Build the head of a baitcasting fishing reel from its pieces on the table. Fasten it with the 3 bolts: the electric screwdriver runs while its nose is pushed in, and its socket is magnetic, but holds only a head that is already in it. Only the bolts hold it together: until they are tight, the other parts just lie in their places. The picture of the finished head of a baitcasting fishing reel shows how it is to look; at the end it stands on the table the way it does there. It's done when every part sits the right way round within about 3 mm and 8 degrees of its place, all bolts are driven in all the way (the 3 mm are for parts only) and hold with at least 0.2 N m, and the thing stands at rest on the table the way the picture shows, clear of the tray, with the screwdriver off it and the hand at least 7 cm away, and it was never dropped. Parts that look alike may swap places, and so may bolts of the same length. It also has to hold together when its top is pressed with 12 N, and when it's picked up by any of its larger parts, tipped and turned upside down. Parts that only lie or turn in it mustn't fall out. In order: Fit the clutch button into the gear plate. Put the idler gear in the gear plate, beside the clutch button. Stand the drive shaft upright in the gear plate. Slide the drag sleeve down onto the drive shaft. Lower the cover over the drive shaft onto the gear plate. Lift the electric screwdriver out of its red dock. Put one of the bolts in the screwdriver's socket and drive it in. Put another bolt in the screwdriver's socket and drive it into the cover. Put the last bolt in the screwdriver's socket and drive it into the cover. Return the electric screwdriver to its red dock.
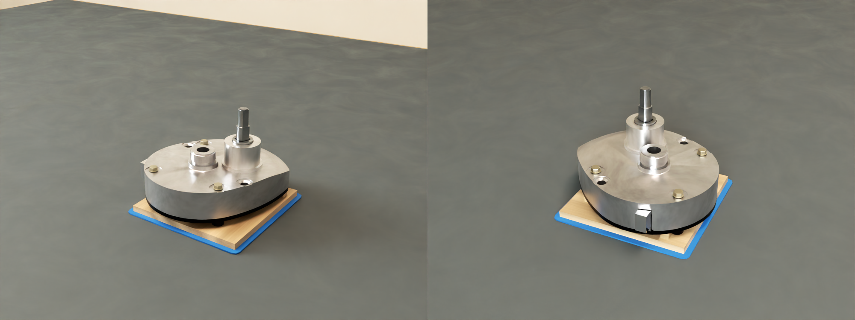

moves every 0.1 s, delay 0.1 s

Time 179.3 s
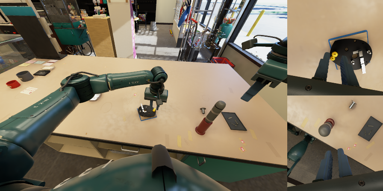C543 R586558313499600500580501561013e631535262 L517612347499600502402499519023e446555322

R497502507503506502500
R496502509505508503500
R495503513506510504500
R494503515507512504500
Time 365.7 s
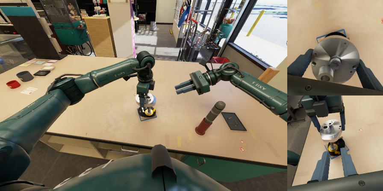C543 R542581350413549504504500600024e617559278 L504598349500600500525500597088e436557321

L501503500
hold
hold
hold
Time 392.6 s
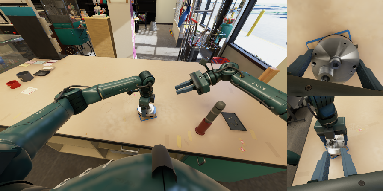C543 R542581350413549504504500600024e617559278 L506619349501600500524500597088e437566318

L500499500
hold
hold
hold
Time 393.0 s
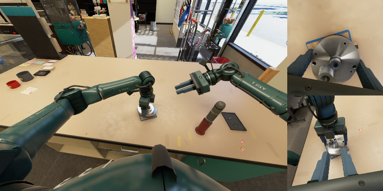C543 R542581350413549504504500600024e617559278 L506619349501600500524500597088e437566318

hold
hold
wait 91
L500500499
hold
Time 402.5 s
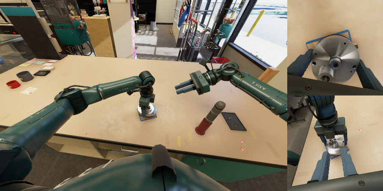C543 R542581350413549504504500600024e617559278 L506619349501600500524500597088e437566318

L499501499
L500501499
L501500499
L501499500
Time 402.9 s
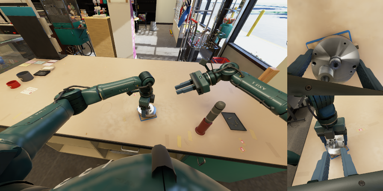C543 R542581350413549504504500600024e617559278 L506619349501600501524499597088e437567318

hold
L501500501
L500500501
hold
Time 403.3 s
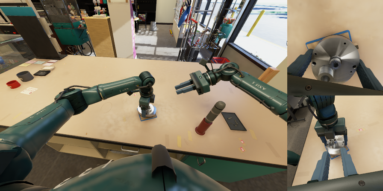C543 R542581350413549504504500600024e617559278 L506619349501600500524500597088e437567318

L499500500
hold
L499500499
L500500499
hold
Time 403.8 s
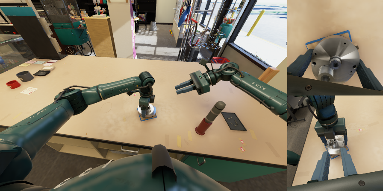C543 R542581350413549504504500600024e617559278 L506619349501600500524499597088e437567318

L501500499500500500500
hold
hold
L500500500
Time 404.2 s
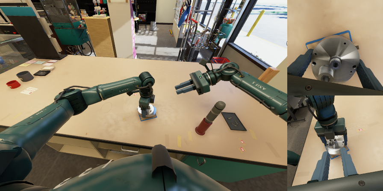C543 R542581350413549504504500600024e617559278 L506620349501600500524499597088e437567318

hold
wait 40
L500500500500500500514
L500501500500500500512
hold
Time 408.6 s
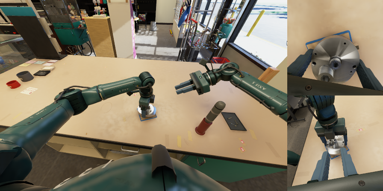C543 R542581350413549504504500600024e617559278 L506620349500600500524500597089e437567318

hold
hold
L500498500
L500495500
L500489500
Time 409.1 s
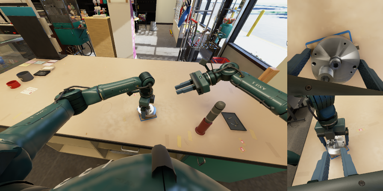C543 R542581350413549504504500600024e617559278 L506620349501600500524500597100e437567318

L501484500
L500478500
L500474500
L499474500
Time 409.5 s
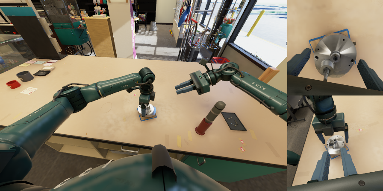C543 R542581350413549504504500600024e617559278 L506613349501600500524499597100e437564319

L500478499
L500483499
L500489499
L500494501
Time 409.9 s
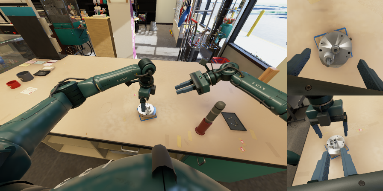C543 R542581350413549504504500600024e617559278 L506603349501600500524499597100e437560320

hold
hold
hold
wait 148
L500500500500500500494
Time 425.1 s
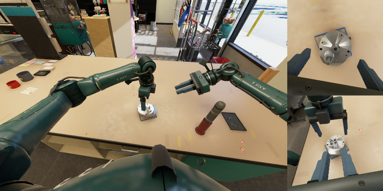C543 R542581350413549504504500600024e617559278 L506602349501600500524499597100e437559320

R501498499500500499500 L500499500502501500500
R503496497500499498500 L500498500504502500482
R507492493501498495500 L500496500508504500500
R511488489502497492500 L501493500512506500478
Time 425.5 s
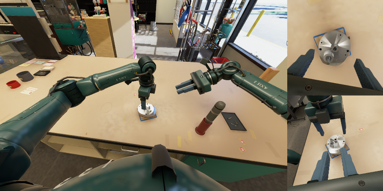C543 R543580349414551503503500600024e618558278 L506601349501600505526495596080e436559320

R516483484502495488500 L501490500517508500500
R521479481502494485500 L501487500521511500486
R525477478503493483500 L502485500524513501500
R528477475503493481500 L502483499525513502500
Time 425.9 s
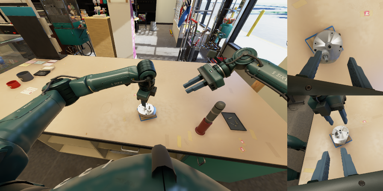C543 R551572342425567499496496600024e622550275 L506596349503595531539470587055e432557320

R530479473503492479500 L502481498525513503500
R531481473504491478500 L501480497524513505500
R533483472504491477500 L501478496522514507500
R534484471503491477500 L502477494520514509500
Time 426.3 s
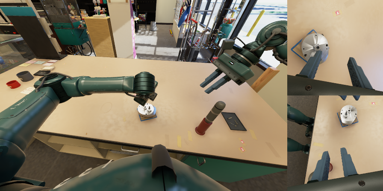C543 R564563330450587496482494598024e626540270 L507588348508578563557445561055e428554320

R534487471503491477500 L503475492517515512500
R533491473503491477500 L503474490513516514500
R530495476503492479500 L502475489506516516500
R526498480503493483500e506489485 L500477488499516517500
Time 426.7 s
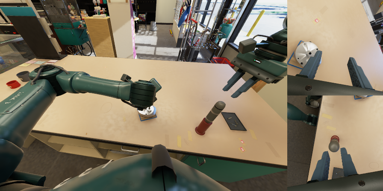C543 R578558318482598497469497595024e629534265 L508577344512563577578446532055e429546322

R519500486502495487500 L501478488493515517500
R512500491501497492500e503492491 L501480488488515516500
R507501495500498496500 L501484488483515515500
R503500498 L501485488480514513500
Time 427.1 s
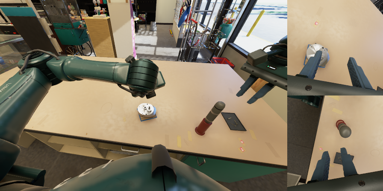C544 R585561310499600499461500592024e631533257 L507571335510575565594471518055e429538318

L502486488478513511500e503479499
L501487487477513510500e503477498
L500487487476513509500e504479498
L500487487476513507500e506482498
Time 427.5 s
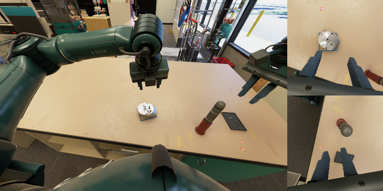C543 R586558312499600499462501592024e631530259 L508562333507593535600491503055e431527322

L500489489479511506500e507485499
L500491491482509505500e508487499
L500493494487507504500e506488498
L499496496492504502500
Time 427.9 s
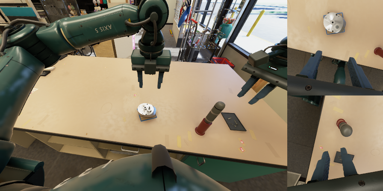C544 R585561309499600499461501592024e631533257 L507560325502600505600499490055e433523317

L500498498495502501500e502495499
L500499499
hold
hold
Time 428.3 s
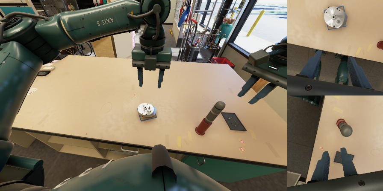C544 R585560309499600499461501592024e631532257 L507559324500600499599499487055e434520316

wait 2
B500498500
B500495500
B500490500
B500486500
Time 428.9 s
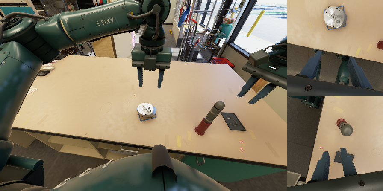C544 R586560309499600499461501592024e632532256 L508559324501600499599499487055e435520316

B500481500
B500478500
B500474500
B500471500
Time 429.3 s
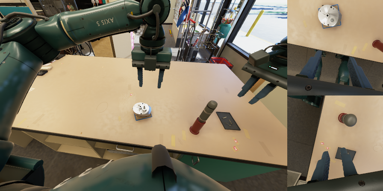C543 R585558306499600499462501592024e631530253 L507556322501600499599499487055e434517315

B500468500
B500466500
B500465500
B500463500
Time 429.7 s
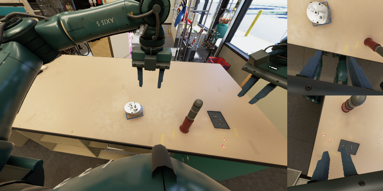C544 R581558308499600499461501592024e627530255 L503556323500600499599499487055e430517316

B500462500
B500462500
B500463500
B500463500
